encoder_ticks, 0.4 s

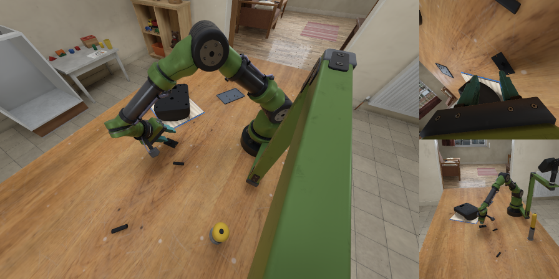R joints -41 45 2 85 -55 97 49, 352 203 65, -6 -60 -80, 40 72 -57, 44. Camera 16 436 537, 29 -51 -81, -87 -49 0
1580,2558,2072,3015,1421,3151,2607,44

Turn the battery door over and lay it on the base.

1622,2539,2114,3031,1434,3126,2426,40
